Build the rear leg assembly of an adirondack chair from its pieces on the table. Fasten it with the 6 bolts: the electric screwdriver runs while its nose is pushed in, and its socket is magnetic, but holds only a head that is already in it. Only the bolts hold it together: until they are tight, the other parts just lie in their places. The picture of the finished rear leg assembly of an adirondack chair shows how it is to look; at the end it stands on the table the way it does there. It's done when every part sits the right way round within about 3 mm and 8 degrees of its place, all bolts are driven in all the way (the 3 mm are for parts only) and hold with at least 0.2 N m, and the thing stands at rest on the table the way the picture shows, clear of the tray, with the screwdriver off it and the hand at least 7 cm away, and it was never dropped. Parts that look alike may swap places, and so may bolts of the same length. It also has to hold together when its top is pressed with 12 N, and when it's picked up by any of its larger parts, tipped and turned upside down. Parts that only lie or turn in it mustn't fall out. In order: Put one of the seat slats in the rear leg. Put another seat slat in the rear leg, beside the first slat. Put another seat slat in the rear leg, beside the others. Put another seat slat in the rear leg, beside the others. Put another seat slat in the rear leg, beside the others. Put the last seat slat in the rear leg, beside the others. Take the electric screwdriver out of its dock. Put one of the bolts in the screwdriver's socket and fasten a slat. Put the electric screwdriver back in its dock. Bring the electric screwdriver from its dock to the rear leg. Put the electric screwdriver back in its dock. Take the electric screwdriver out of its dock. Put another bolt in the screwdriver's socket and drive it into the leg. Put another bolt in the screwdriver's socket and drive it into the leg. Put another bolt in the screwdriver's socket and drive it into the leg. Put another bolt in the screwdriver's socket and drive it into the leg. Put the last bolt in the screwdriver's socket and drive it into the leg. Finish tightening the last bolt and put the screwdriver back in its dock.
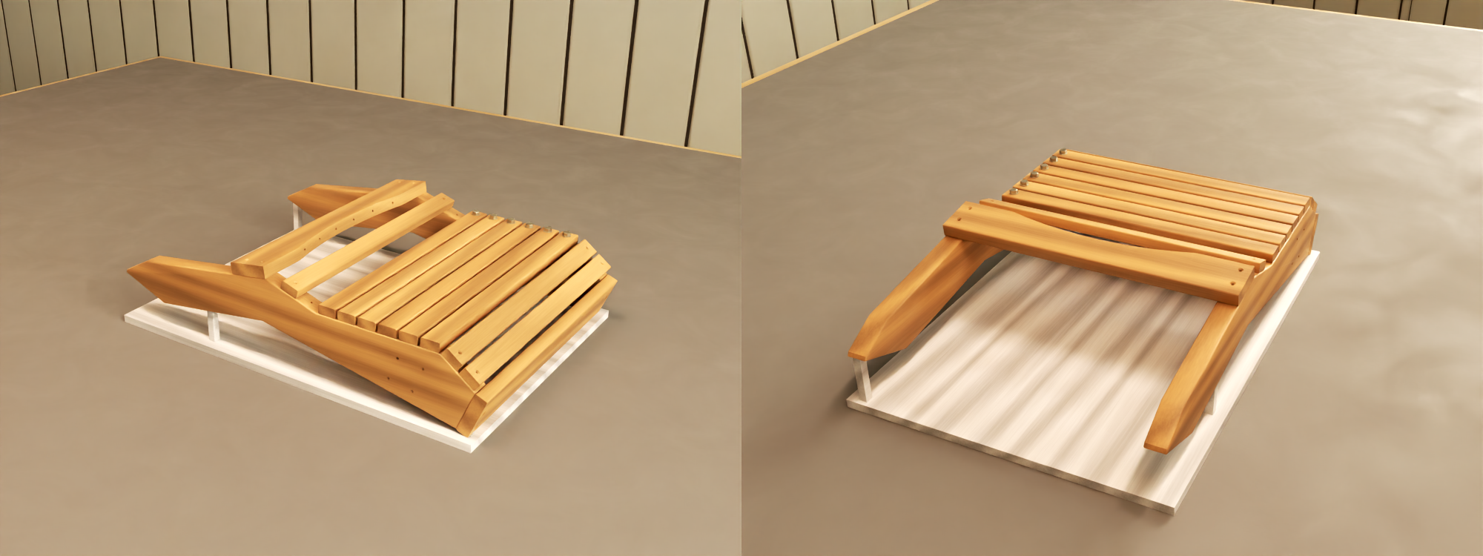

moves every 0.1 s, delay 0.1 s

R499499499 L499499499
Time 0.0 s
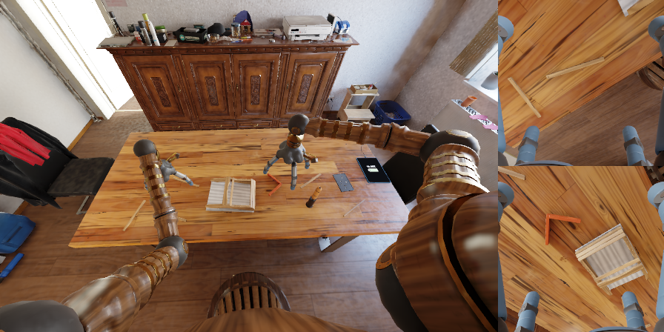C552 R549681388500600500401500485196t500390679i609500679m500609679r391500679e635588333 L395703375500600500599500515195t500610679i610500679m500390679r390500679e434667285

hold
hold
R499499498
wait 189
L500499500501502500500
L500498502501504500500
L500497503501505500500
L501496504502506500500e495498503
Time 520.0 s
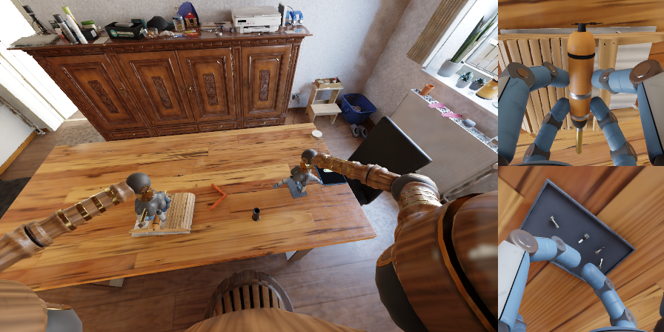C552 R577740399500600500511500401009t500485663i646500658m500514663r354500658e630622322 L387712340486599499435490425040t500530676i530499677m502470677r473501677e341614257

hold
Lt501489495
Lt501489495
Lt501489495
Lt501489494r518486489
Lt501489494i484513492
Lt501489494
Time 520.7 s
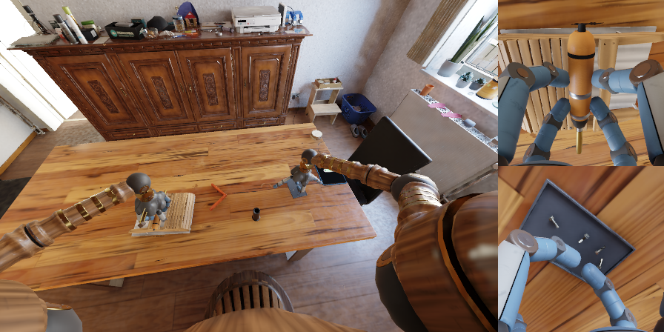C552 R577740399500600500511500401009t500485663i646500658m500514663r354500658e630622322 L387712340486599499435490425040t500530676i530499677m502470677r473501677e341614257

Lt501489495m486518491
Lt501489495
Lt501489495
Lt501489494
Lt501489494
Lt501489494
Lt501489494m486518490
Lt501489494
Lt501489494
Lt501489494
Lt501489495
Lt501489495
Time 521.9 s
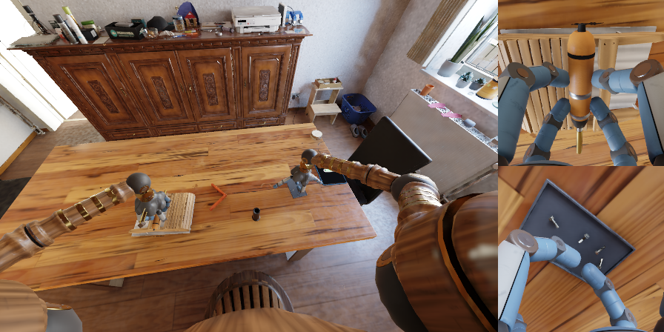C552 R577740399500600500511500401009t500485663i646500658m500514663r354500658e630622322 L387712340486599499435490425040t500530676i530499677m502470677r473501677e341614257

Lt501489495
Lt501489494
Lt501489494
Lt501489494
Lt501489495
Lt501489495
Lt501489495
Lt501489494
Lt501489494
Lt501489494
Lt501489495
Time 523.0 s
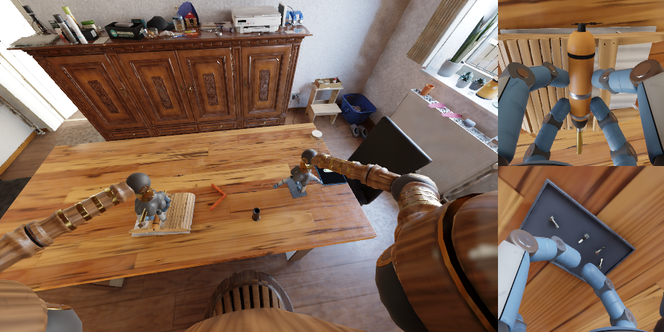C552 R577740399500600500511500401009t500485663i646500658m500514663r354500658e630622322 L387712340486599499435490425040t500530676i530499677m502470677r473501677e341614257

Lt501489495
Lt501489495
Lt501489494
Lt501489494
Lt501489494
Lt501489494
Lt501489495
Lt501489495
Lt501489495
Lt501488494
Lt501488494
Lt501489494
Lt501489494
Lt501489494
Lt501489494
Lt501489495
Lt501489495
Lt501489495
Lt501488494
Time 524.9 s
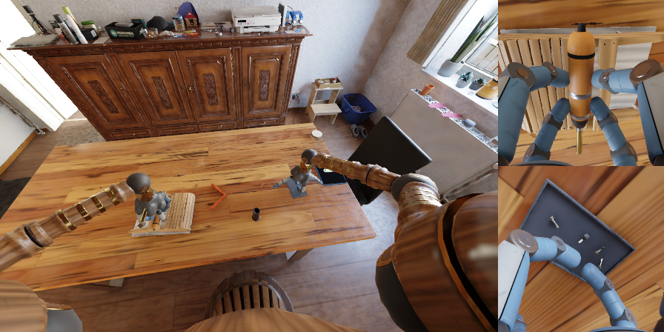C552 R577740399500600500511500401009t500485663i646500658m500514663r354500658e630622322 L387712340486599499435490425040t500530676i530499677m502470677r473501677e341614257

Lt501488494
Lt501488494
Lt501488494
Lt501488494
Lt501488494
Lt501488494
Lt501488494
Lt501488494
Lt501488494
Lt501488494
Lt501488494
Lt501488494
Lt501488494
Lt501488494
Lt501488494
L500496499t501488494
L500491499t501488494
L501483499t501488494
L501475499t501488494
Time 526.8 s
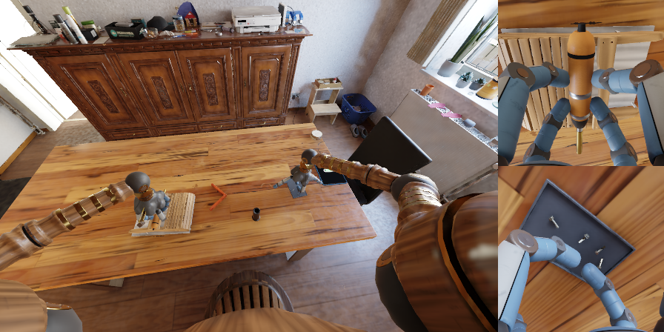C552 R577740399500600500511500401009t500485663i646500658m500514663r354500658e630622321 L387710340486599499435490425040t500530676i530499677m502470677r473501677e341613257

L501467499t501488494
L502459499t501488494r518486490e493480506
L504458499499499499500t501488494
L508463500498498497500t501489494
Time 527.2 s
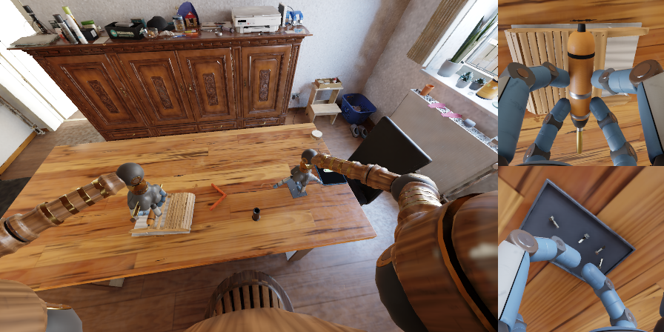C552 R577740399500600500511500401009t500485663i646500658m500514663r354500658e630621322 L387694340486599499435490425040t500529676i530499677m502470677r473501677e338607257

L516470502497496494500t501489494
L525477503495494491500t501489494
L532484503494492489500t501489494
L537489504493490488500t501489494
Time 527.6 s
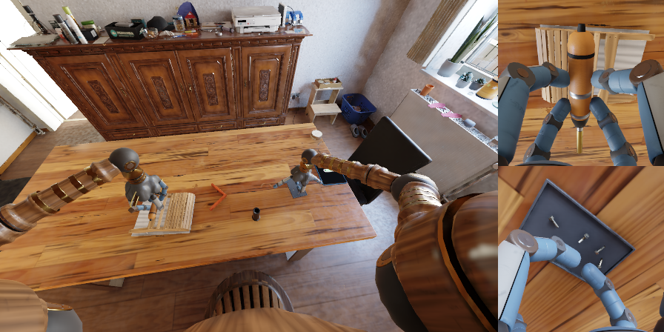C552 R577740399500600500511500401009t500485663i646500658m500514663r354500658e630622322 L396682341497600493440493421040t500529676i530499677m501470677r473501677e338604260

L540492504491490487500t501489495e513515522
L541492504491490486500t501489495
L540490504490490487500t501489495
L540489503490490487500t501489494
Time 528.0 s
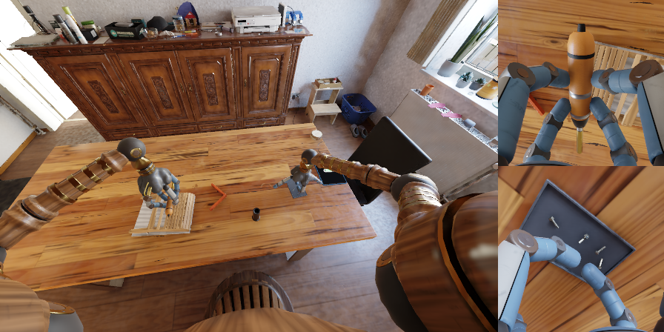C552 R577740399500600500511500401009t500485663i646500658m500514663r354500658e630622321 L414679343518596481452492413040t500529676i530499677m501470677r473501677e343612268

L540490503490490487500t501489494e516516519
L540491503489490488500t501489494
L541492504488491488500t501489494
L542493503488491488500t501489494e520518518
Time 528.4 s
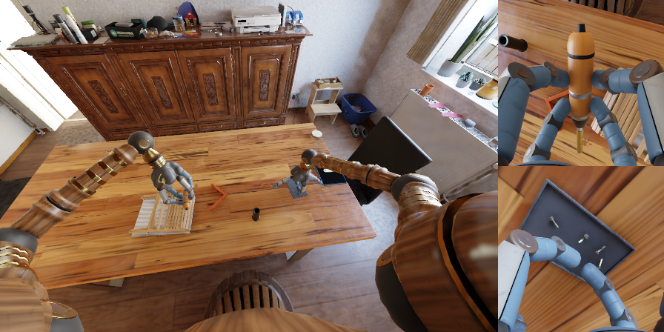C552 R577740399500600500511500401009t500485663i646500658m500514663r354500658e630622321 L433675344539587470463484408039t500529676i529499677m501470677r473501677e350619276

L542495502488491488500t501489495
L541497502487492488500t501489495
L540500503487492488500t501489495e523519514
L540504503487492489500t501489494
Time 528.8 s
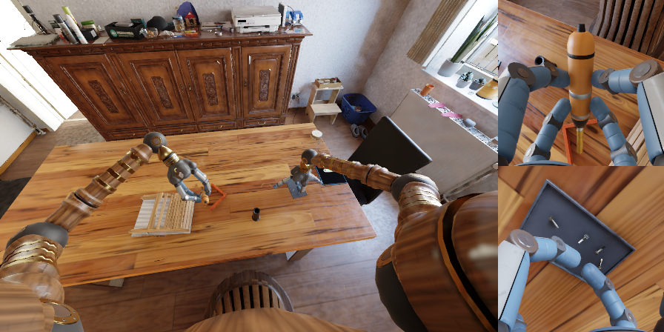C552 R577740399500600500511500401009t500485663i646500658m500514663r354500658e630622321 L452672346558571460471472409039t500529676i529499677m501470677r473501677e359628283

L540506503486493489500t501489494
L541507503485493489500t501489494
L541508503485494490500t501489494e529520513
L541510504485495490500t501489494
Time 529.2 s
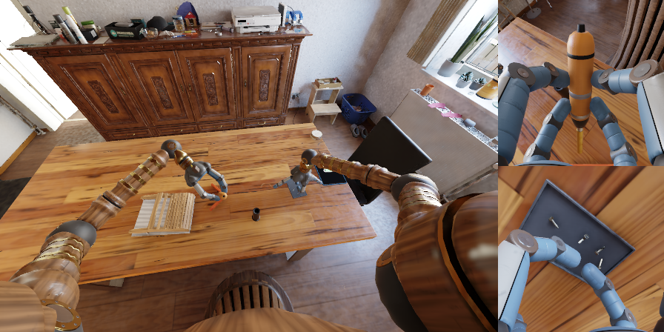C552 R577740399500600500511500401009t500485663i646500658m500514663r354500658e630622321 L471675348573550453475455414039t500529676i529499677m501470677r473501677e370637287

L541511504485495490500t501489494
L542510503485495490500t501489495e535517512
L542509503485496491500t501489495
L541508502484497491500t501489495
